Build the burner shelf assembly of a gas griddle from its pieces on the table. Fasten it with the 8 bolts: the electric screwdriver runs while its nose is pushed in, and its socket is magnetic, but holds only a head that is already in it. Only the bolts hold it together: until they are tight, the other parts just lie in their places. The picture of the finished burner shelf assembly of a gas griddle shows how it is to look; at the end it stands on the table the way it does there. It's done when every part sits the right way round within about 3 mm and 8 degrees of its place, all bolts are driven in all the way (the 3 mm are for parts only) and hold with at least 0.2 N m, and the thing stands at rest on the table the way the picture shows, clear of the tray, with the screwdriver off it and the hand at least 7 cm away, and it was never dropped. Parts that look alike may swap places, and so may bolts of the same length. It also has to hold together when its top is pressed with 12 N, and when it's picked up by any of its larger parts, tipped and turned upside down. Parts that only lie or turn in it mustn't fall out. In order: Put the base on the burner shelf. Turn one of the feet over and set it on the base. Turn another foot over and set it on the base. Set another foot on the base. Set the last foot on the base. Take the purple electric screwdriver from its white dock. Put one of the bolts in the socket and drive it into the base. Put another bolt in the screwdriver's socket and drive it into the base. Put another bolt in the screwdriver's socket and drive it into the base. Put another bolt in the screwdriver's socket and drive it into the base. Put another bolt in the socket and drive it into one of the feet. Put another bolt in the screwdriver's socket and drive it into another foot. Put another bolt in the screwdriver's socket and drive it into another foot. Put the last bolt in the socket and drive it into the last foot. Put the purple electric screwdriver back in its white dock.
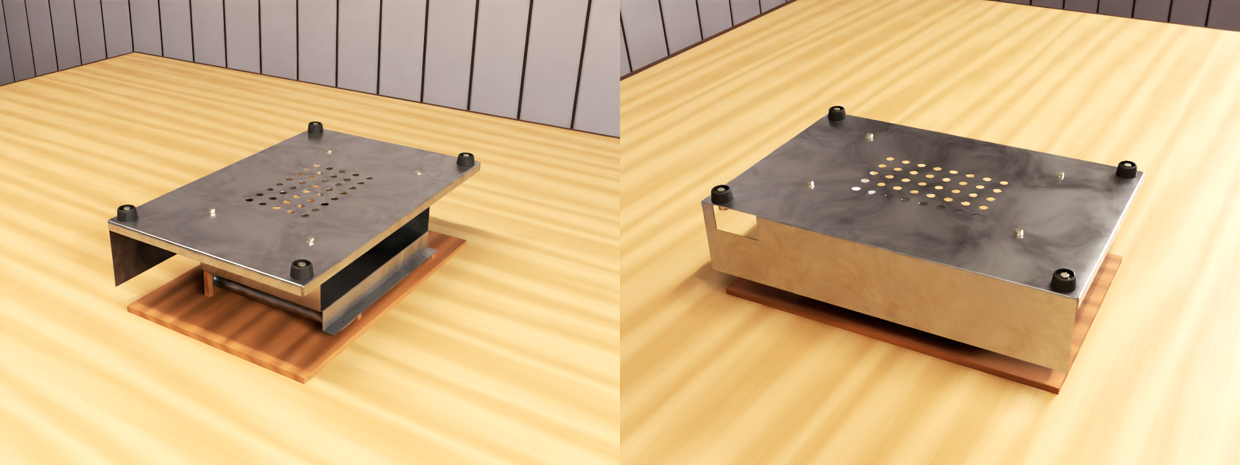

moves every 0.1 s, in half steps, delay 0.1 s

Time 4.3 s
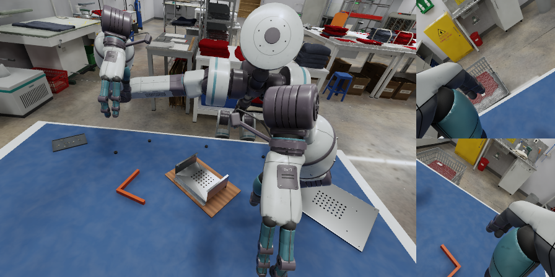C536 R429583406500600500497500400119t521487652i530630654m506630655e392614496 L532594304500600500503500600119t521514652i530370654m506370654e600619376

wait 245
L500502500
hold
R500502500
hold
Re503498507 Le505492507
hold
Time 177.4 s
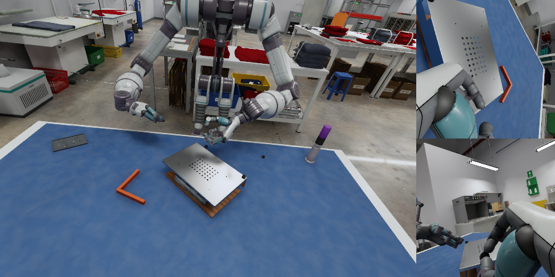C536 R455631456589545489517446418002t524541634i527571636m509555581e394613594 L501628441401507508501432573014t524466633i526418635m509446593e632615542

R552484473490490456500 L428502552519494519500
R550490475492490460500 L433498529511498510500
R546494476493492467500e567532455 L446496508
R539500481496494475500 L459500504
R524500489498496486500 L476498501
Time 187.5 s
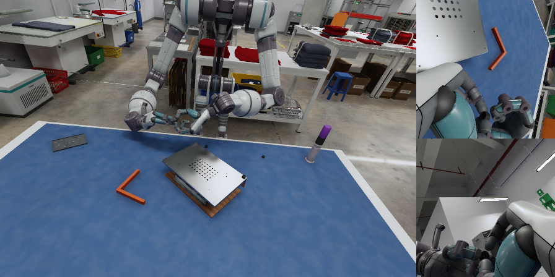C536 R470626450600507496501436423011t524535634i526578635m509554583e420628580 L468627452402507519507424565004t524461633i527429635m509445581e608623536

Rm500500507
Li501504498
R498500500m500500503 L504500499
R492500499 L515500496
R486498500 L527498492e525490496
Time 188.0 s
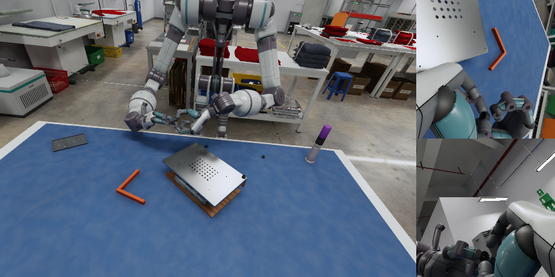C536 R470626450600507496501436423015t524533634i526582636m509554592e420628580 L469627452402507519507424565004t524461633i527429635m509445581e608623536

R480498501 L537498481497502495500
R473498502 L541498466491508491500t501498500
R469496502 L541498443484514484500
R469494502 L539498425477518476500
R470494500 L539498413472522470500t501497499
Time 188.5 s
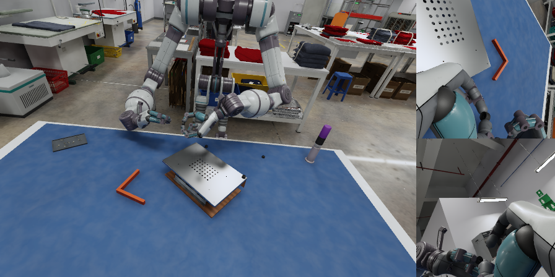C536 R464625450600507495501436423015t524533634i526582636m509555593e418627580 L479627443404517524505429571004t524462634i527430635m509445581e615618530

R469494502 L539500411470524467500
R469492502 L538498408471526465500
R469492502 L536500408471526465500
R467490501e482490497 L536498406468524467500
R467490501 L536500408468524467500
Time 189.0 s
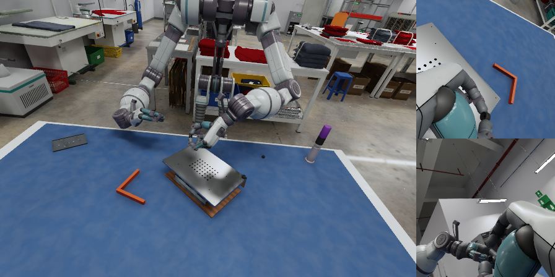C536 R456623450600507496501436423015t524533634i526582636m509555593e415625580 L489628420421551535505449586004t525462634i527430635m509445581e614602509

R469490502 L536498408468524467500
R471492502 L534500408469522465500e477436438
R469492502 L534500408469522465500
R467490501 L533498410468524467500
R467490501 L535500412470524467500
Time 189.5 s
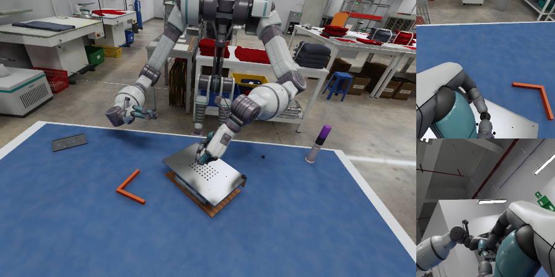C536 R448621450600507496501436423015t524533634i526582636m509555593e411623579 L500630396449580532514471595004t525462634i527430635m509445581e608586492

R469490502e482490497 L535504414468524467500
R471488502 L533502412468524467500
R471490502 L535504414468522467500
R472490500e503500494 L533502414468522467500
R470490500e511506492 L532508418468522469500
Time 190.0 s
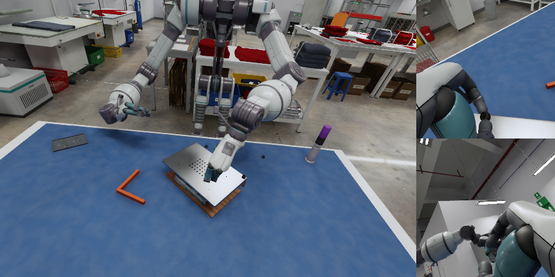C536 R440618451600507496501436423015t524533634i526582636m509555593e407621579 L511631372480597516529490595004t525462634i527430635m509445581e599574482

R474492500 L526516431471520474500
R475494502 L521526451479516479500
R482492501 L510526473488508488500
R486494502 L501522492
L498518502
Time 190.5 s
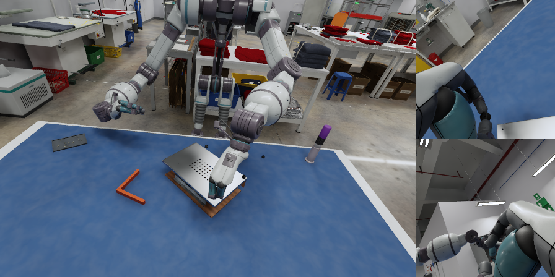C536 R434616451600507496501436423015t524533634i526582636m509555593e407621578 L517635358500600501541500591004t525462634i527430635m509445581e589568477

hold
hold
hold
hold
hold
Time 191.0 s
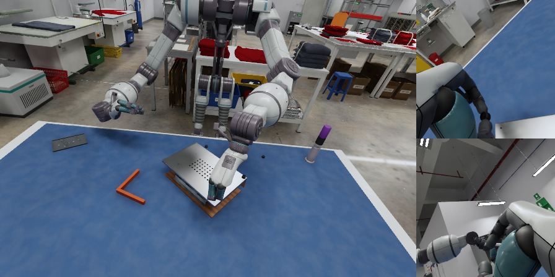C536 R433616451600507496501436423015t524533634i526582636m509555593e407621578 L517637358500600500541500591004t525462634i527430635m509445581e589569478

hold
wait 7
Li500503499
hold
hold
hold
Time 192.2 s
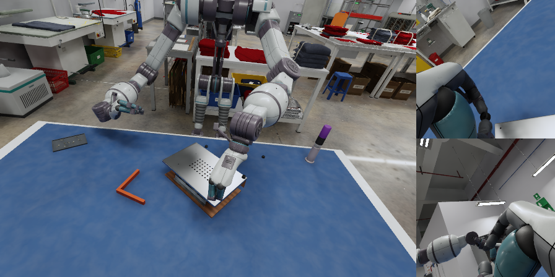C536 R433616451600507496501436423015t524533634i526582636m509555593e407621578 L517637358500600500541500591004t525462634i527430636m509445581e589569478

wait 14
L500502500
L500514500
L500528502
L502546502e487510504
L502552500
L500544500
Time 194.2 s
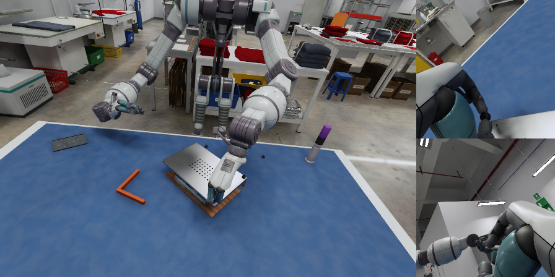C536 R433616451600507496501436423015t524533634i526582636m509555593e407621578 L517643358500600500541500591004t525462634i527430636m509445581e587571478

R500500500 L498532502
L500518500
L500510500
hold
L500504500
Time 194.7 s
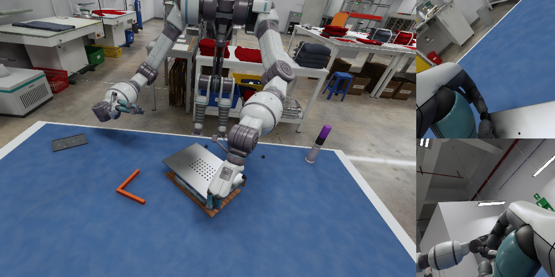C536 R433616451600507496501436423015t524533634i526582636m509555593e407621578 L517650358500600500541500591004t525462634i527430636m509445581e584573479

hold
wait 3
Lt500498499i500502499
Lt500499500i500501500
Lt500501500i500499500
hold
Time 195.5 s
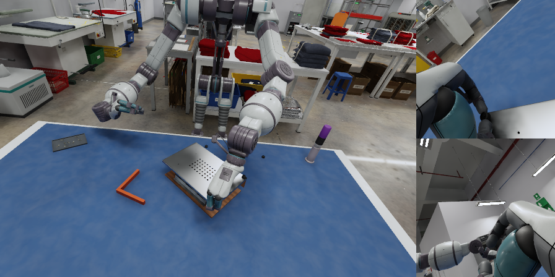C536 R433616451600507496501436423015t524533634i526582636m509555593e407621578 L517651358500600500541500591005t525462634i527429636m509445581e583573479

Lt500501500i500499500
Lt500502500i500499500
Lt500505500i499496499
Lt500507499i499490499m500501505
Lt500504500m500501508
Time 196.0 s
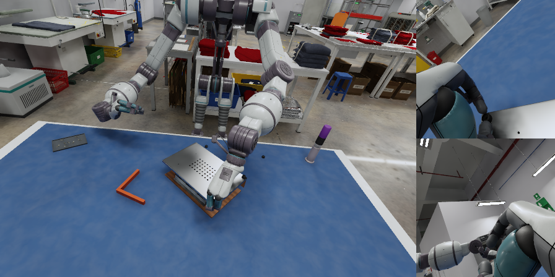C536 R433616451600507496501436423015t524533634i526582636m509555593e407621578 L517651358500600500541500591009t525465634i527427636m509445581e583573479

Lt499500500m500501509
Lt500497500m500500506
Lt500497500m500500504
hold
hold
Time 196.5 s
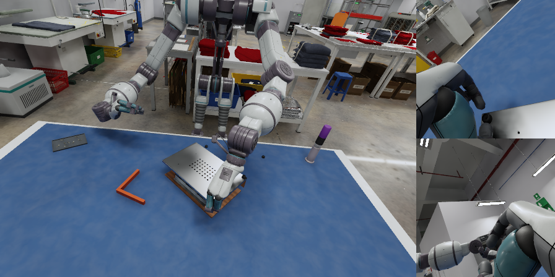C536 R433616451600507496501436423015t524533634i526582636m509555593e407621578 L517651358500600500541500591015t524468633i526418635m509446591e583573479

Lt500499500
Lm500500501
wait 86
L500498500
L500492500
L500482500
L500464500
L500448502500502500500
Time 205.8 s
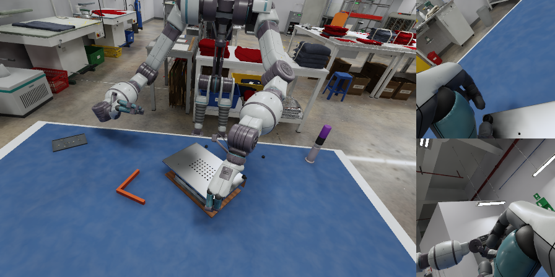C536 R433616451600507496501436423015t524533634i526582636m509555593e407621578 L517649358500600500541500591013t524466633i526418635m509446593e584572479

R500500500 L499442524505516495500
L496448552509534491500
L495470576512548488500e550488501
L493492592512556488500
L491506604512556490500
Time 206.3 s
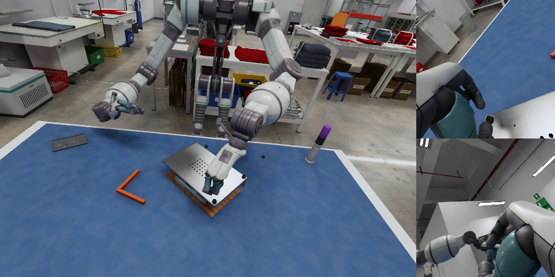C536 R433616451600507496501436423015t524533634i526582636m509555593e407621578 L517637368506600503559494581013t524466633i526418635m509446593e595569479

L492508608511552494500
L494506610511550496500e548510517
L494506612510548497500
L494502610510548499500
L494504612510548503500
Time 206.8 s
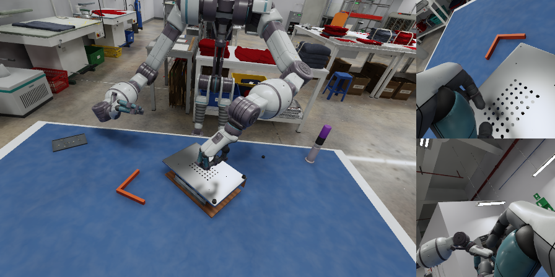C536 R433616451600507496501436423015t524533634i526582636m509555593e407621578 L515638395515599504588485545013t524466633i526418635m509446593e608572484

L494504612507548505500
L494504610505548507500e539512524
L494502608505544507500
L494502610505542509500
L496506613504538511500
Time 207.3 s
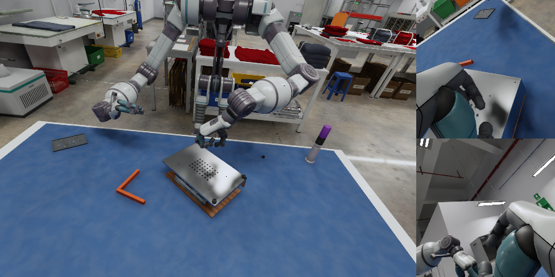C536 R433616451600507496501436423015t524533634i526582636m509555593e407620578 L513638421513599501599487508013t524466633i526418635m509446593e620576490

L496508611504536511500
L497520607504532511500e532522531
L497540601503528508500
L498558585503522508500
L497562564501516506500
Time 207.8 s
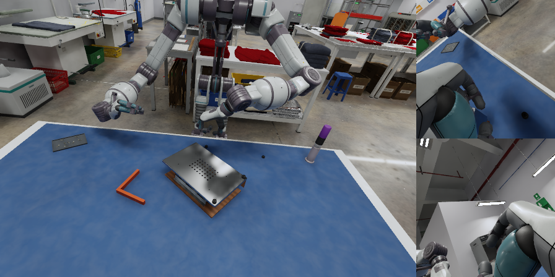C536 R433616451600507496501436423015t524533634i526582636m509555593e407621578 L511643452504600499597496474013t524466633i526418635m509446593e629582499

L497558548501512504500
L499548536501508504500
L499526520
hold
hold
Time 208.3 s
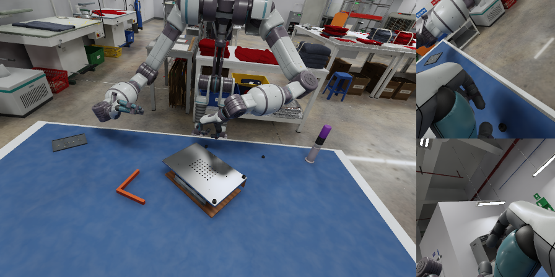C536 R433616451600507496501436423015t524533634i526582636m509555593e407621578 L511655464500600499594500465013t524466633i526418635m509446593e630589506

hold
L500502500
hold
hold
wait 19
L500504500
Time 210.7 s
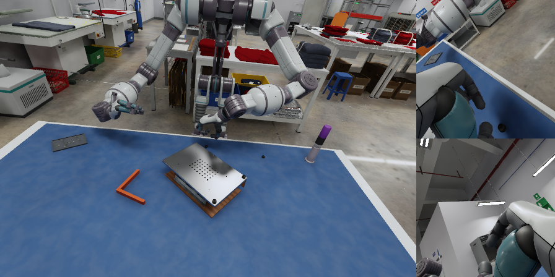C536 R433616451600507496501436423015t524533634i526582636m509555593e407621578 L511655464500600499594500465013t524466633i526418635m509446593e630589506

L500518500
L498538500
L496560499
L496570499e483522508
L498560500
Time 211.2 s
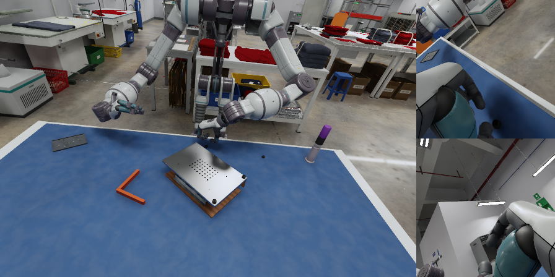C536 R433616451600507496501436423015t524533634i526582636m509555593e407621578 L510665464500600500594500465013t524466633i526418635m509446593e628592507

L500542500
L500526500
L500516502
L500508500500500500500
hold
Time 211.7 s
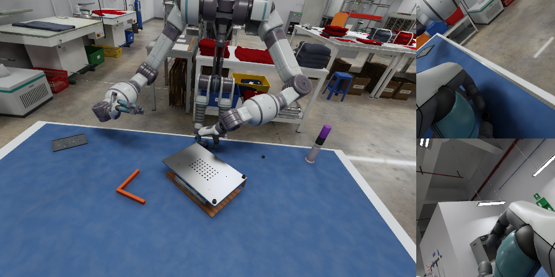C536 R433616451600507496501436423015t524533634i526582636m509555593e407621578 L510673464500600500594500465013t524466633i526418635m509446593e626595508

hold
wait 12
L500502500
L500504500
L500504500
L500504500t500497500i500503500
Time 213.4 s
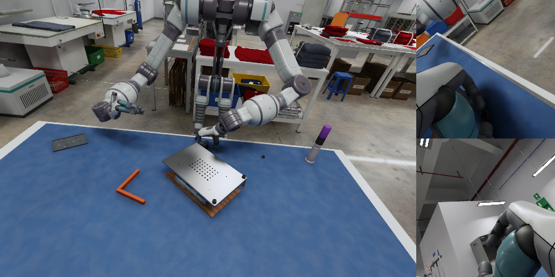C536 R433616451600507496501436423015t524533634i526582636m509555593e407621578 L510674463500600500594500465013t524466633i526418635m509446593e625596508

Lt500496500i500504501
Lt500496500i500504501
Li501504501
Lt500498500i501505501
hold
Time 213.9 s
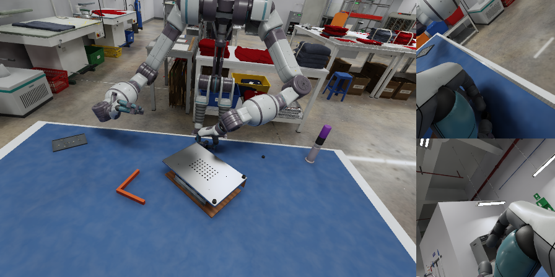C536 R433616451600507496501436423015t524533634i526582636m509555593e407621578 L510674464500600500594500465007t524462633i526422635m509446593e625596508

Lt500497500i500505501
Lt500497500i500505500
Lt500496500i499500500
Lt500500499i500501499m500500499
Lt500498498i500503499m500500496
